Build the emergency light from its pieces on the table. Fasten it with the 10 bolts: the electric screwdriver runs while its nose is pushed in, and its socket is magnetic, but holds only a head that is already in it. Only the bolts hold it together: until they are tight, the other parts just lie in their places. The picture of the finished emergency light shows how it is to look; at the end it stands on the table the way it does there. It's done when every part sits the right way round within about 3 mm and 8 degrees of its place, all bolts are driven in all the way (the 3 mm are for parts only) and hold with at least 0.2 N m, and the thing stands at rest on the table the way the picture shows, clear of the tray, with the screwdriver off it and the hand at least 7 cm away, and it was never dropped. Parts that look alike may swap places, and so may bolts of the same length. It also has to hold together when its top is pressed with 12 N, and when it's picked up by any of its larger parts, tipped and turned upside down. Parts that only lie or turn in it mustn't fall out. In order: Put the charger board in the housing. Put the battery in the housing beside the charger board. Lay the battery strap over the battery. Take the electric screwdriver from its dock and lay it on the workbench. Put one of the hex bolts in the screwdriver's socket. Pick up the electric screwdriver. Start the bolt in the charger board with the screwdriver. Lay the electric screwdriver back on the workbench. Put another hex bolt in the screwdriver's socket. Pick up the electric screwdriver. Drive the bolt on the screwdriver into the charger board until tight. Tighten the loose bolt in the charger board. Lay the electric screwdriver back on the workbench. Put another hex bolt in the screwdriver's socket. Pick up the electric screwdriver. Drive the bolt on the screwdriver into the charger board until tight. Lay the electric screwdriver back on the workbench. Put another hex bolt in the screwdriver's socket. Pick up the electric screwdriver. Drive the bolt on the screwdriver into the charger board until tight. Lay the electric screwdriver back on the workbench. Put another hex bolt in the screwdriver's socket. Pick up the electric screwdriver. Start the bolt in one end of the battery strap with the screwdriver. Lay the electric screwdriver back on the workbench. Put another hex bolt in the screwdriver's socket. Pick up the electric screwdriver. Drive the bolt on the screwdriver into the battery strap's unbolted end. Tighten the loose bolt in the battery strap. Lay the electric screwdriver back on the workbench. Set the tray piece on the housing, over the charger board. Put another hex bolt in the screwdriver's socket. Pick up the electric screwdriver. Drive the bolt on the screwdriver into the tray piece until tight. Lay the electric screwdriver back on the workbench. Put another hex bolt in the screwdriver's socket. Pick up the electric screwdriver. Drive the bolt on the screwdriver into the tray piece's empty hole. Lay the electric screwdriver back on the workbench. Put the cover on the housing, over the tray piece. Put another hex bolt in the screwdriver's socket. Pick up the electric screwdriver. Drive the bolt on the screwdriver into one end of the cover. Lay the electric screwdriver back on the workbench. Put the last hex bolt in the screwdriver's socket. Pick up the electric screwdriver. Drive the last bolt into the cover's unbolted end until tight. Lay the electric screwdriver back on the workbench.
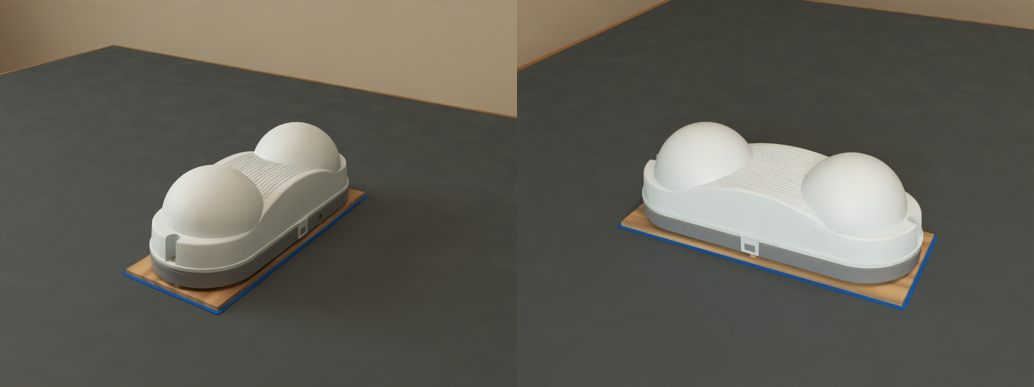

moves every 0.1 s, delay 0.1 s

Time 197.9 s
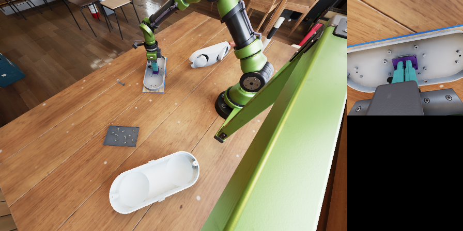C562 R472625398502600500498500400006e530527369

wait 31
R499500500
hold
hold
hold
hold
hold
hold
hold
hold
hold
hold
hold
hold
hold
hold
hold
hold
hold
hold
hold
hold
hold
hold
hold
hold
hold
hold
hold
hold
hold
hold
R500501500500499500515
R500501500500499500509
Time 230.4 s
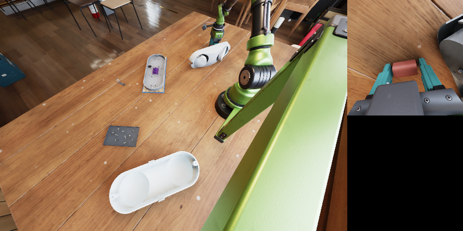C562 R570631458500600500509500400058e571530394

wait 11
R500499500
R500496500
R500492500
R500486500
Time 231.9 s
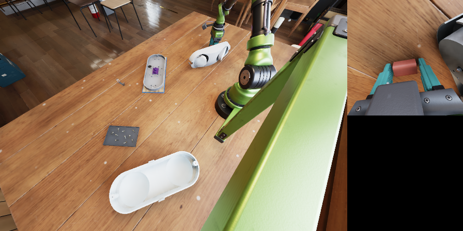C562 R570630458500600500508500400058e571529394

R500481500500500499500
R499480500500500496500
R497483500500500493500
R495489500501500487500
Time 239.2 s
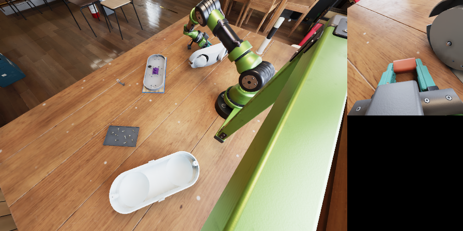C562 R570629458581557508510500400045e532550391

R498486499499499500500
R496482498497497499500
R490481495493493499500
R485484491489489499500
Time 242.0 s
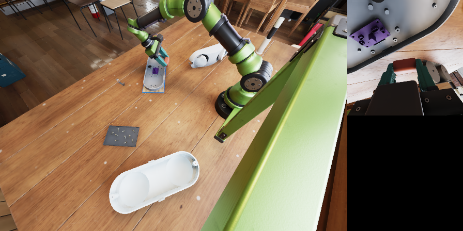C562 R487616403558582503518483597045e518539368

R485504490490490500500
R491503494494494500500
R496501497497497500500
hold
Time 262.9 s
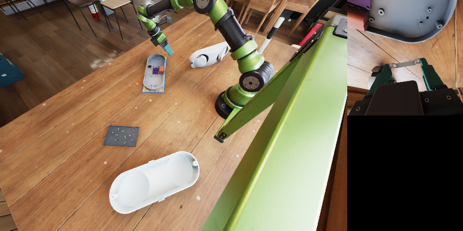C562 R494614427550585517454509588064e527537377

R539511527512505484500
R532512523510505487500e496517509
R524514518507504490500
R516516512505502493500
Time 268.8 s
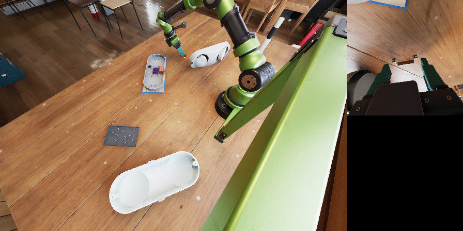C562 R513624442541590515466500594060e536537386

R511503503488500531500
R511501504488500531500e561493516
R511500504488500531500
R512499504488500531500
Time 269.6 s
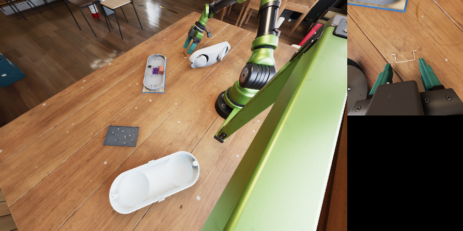C562 R523624445450585482466501594058e584535398

R510496505492500524500e508516508
R507496503494500518500e504514507
R504497502496500512500
Re501504502
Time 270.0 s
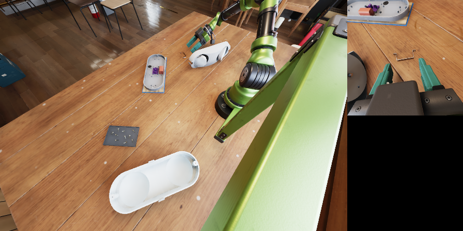C562 R527622447426562473466500594058e589542401

hold
hold
hold
hold
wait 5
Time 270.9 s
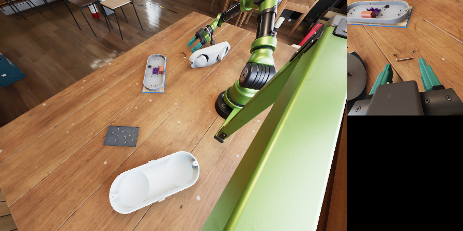C562 R527622447425560473466500594058e589543402

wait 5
R499501500
R495504498
R490507496e491499501
R486510494e485499502
R485512494e484499502
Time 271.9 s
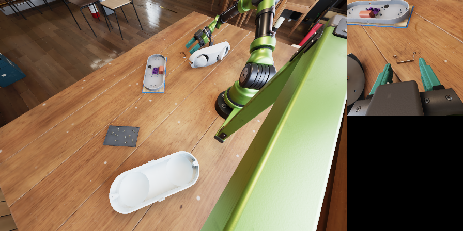C562 R524624446425560473466500594058e587543402

R486511494500501500500
R489509496e491501501
R493506498
R496503499
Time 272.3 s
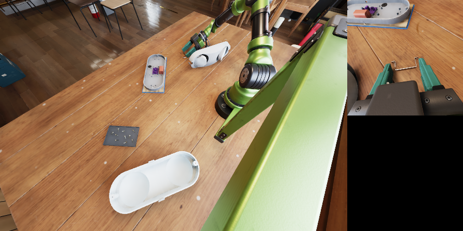C562 R519629444425560473467500594058e582544403

hold
R499500500
R500500500500500500460
R500500500500500500460
R500500500500500500460
hold
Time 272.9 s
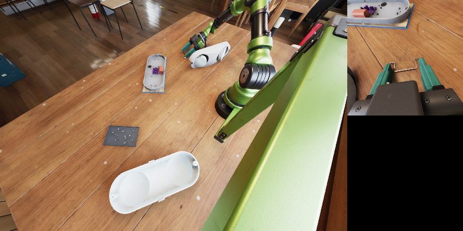C562 R518629444425560474467500594058e581544403

R500500500500500500460
R500500500500500500463
hold
hold
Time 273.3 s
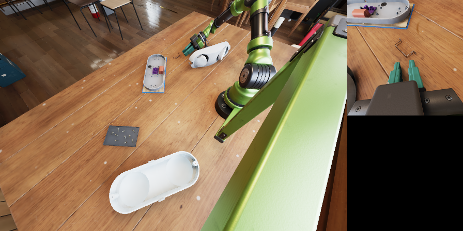C562 R518629444425560474467500594018e581544403

hold
hold
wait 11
R501499500500500500540
R503497501500500500540
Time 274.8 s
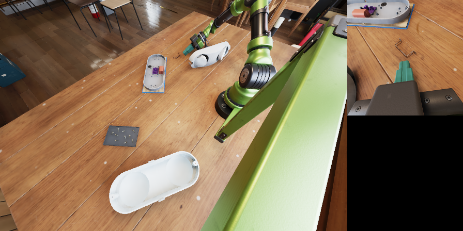C562 R518629444425560474467500594000e581544403

R506495502500500500540
R510492504500500500540e499495498
R514490505500500500540
R514490505500500500540e501494497
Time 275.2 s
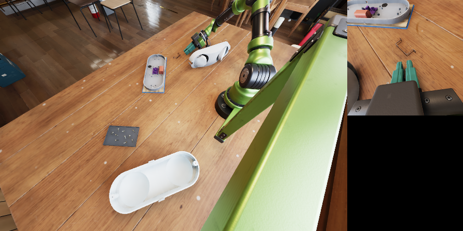C562 R521627444425560474467500594016e581543403

R513491505500500500528
R509492503
R507495502e498497499
hold
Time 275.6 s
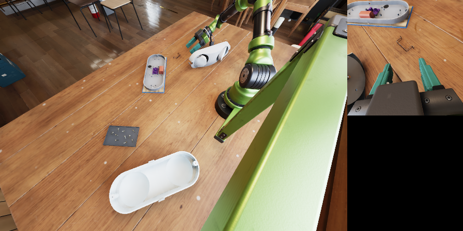C562 R526623446425560474467500594058e582541401

hold
R500500500
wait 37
R498497500500503497500
R495495499499506493500
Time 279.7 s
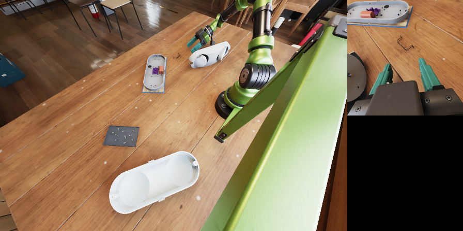C562 R527622447425560474467500594058e582540401

R492492497498511488500
R489490495497516484500
R486491494497519480500
R485493493497521477500
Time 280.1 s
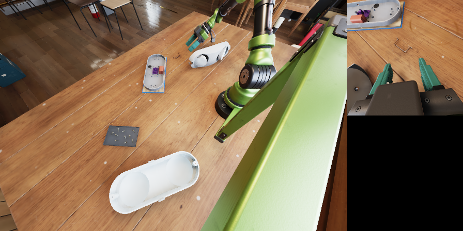C562 R523619445432572484484507598058e575530395

R485495492497522477500
R486497492496522477500
R486500492496522477500
R486502492497522477500
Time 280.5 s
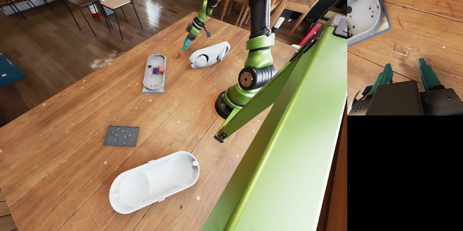C562 R517617442458591498520512597058e558520382

R487504491497521478500
R489506491497519480500
R492505493497515485500
R494504495498510491500
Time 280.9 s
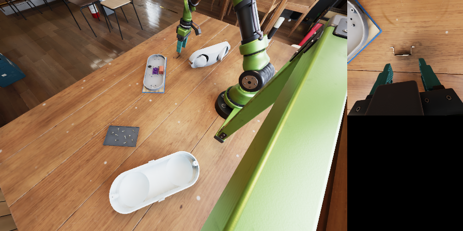C562 R511618438490600501552504586058e541522375

R497503497499505495500
hold
hold
hold
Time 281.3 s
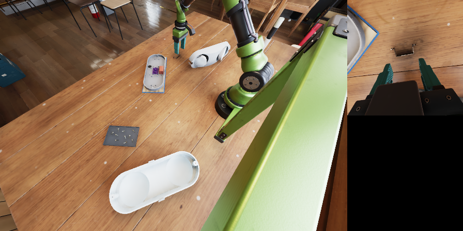C562 R510619437500600500560500580058e536525374

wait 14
R500501500
R500506500
R500512500
R501517499
R502519499501500501500
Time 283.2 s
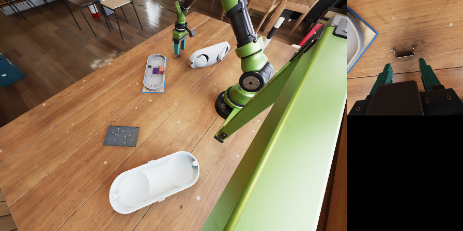C562 R510622437499600500560501580058e535526375

R501516500
R500511500
hold
R500501500
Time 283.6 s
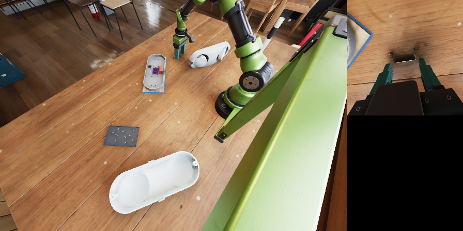C562 R510629437499600501560500580058e534528376

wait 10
R500501500
R500504501
R499506501
R499506501499499501500
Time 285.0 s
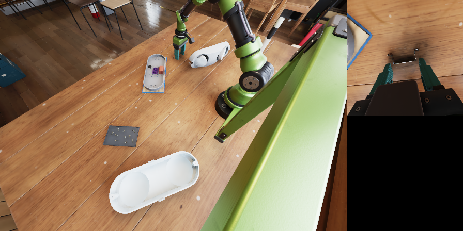C562 R510630437499600501560500580058e534529377

R500504501
R500502500500500500500
hold
hold
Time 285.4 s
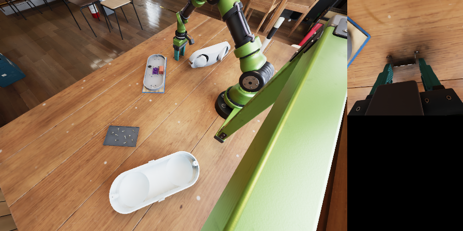C562 R510632437498600500559501581058e534530378

R500500501500500500460
R500500501500500500460
R500500500500500500460
R500500500500500500460
R500500500500500500490
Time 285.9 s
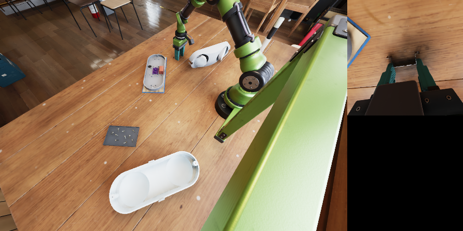C562 R510632437498600500559501581047e534530378

R500500500500500500490
R500500500500500500490
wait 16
R500498500
R500495500
R501490500500499500500
R501485500500497500500
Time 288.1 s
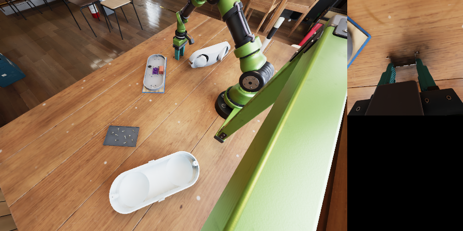C562 R510631437498600500559501581047e534530378

R500483501500494500500
R500485502500488500500
R500490503500481499500
R500495504500475499500
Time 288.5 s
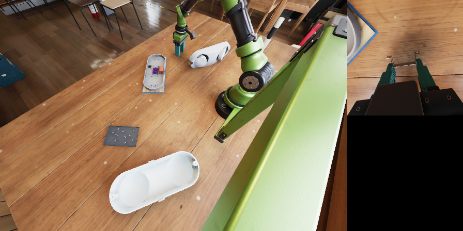C562 R510624438498600500550501587047e537527376

R500498505500471500500
R500500504500469500500e504502505
R500501504501469500500
R500503504501471499500
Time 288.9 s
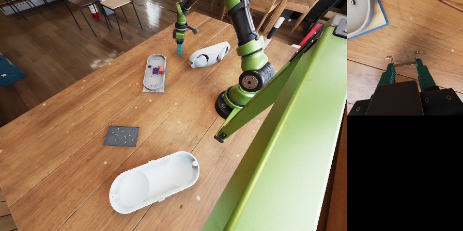C562 R510623439499600499509501600047e539527379

R500506504500474499500
R500511502500481500500
R500514501500489500500
R500515501500495500500
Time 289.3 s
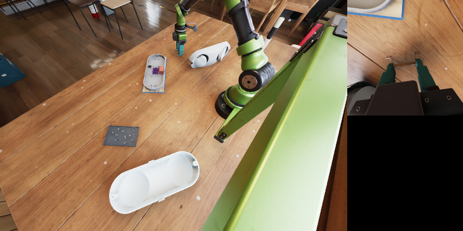C562 R510626441500600500471500596047e540529382

R500513500500498500500
R500509500
R499506500
hold
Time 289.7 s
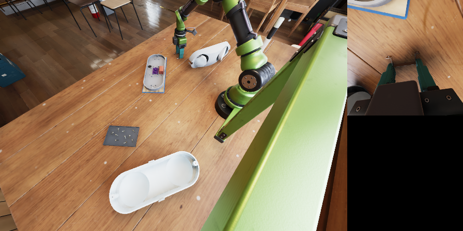C562 R510631441500600500466500594047e540531384

hold
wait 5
R500500500500500500514
R500500500500500500511
hold
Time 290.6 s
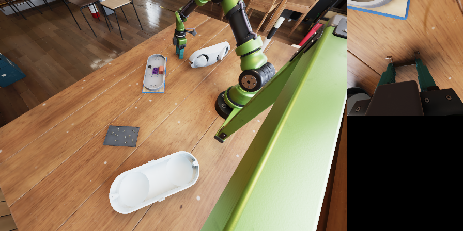C562 R510632441500600499466501594047e539531384

hold
hold
hold
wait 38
R500498500
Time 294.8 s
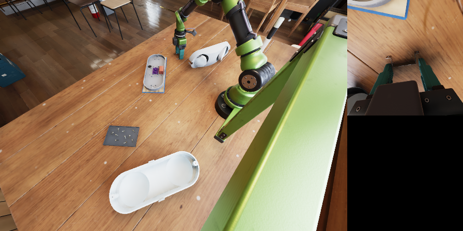C562 R510632441500600500466500594058e539531384

R500495500
R501489500
R501484500
R501481501500499502500
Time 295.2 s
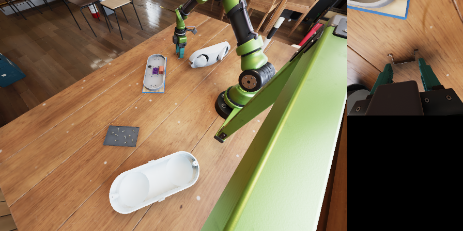C562 R510628441500600500466500594058e540530383

R500481501499499504500
R501485501497500509500
R503491501494500515500
R504497501492500520500
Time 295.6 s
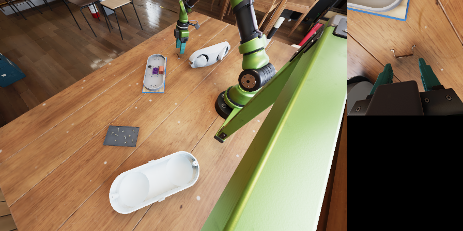C562 R510621441490599496466500594058e545526382

R504501501491500524500
R505503501490500527500
R505503502490500528500
R506502502490500527500
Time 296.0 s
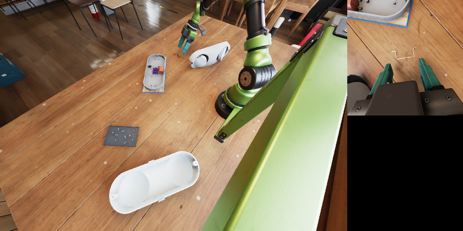C562 R513621442454587483466500594058e560527390

R506502503491500525500e532523521
R505501503493501520500
R504500501495501514500
R502500501497500508500
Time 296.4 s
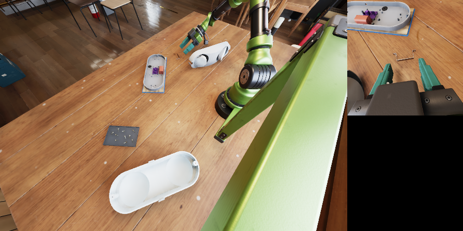C562 R515622443428564474466500594058e575537399

hold
R500500500500500501500
hold
hold
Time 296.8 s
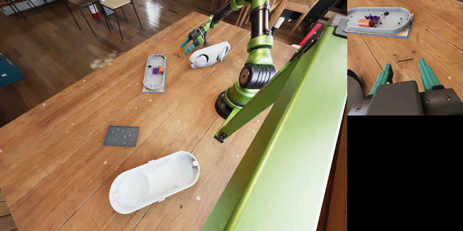C562 R515622443424560473466499594058e578539401

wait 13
R498502499
R494505497
R489508495
R485511494500501500500
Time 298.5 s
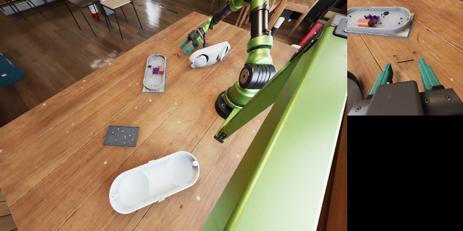C562 R514624443425560473466500594058e577540401

R485511494
R490508495
R494504497
hold
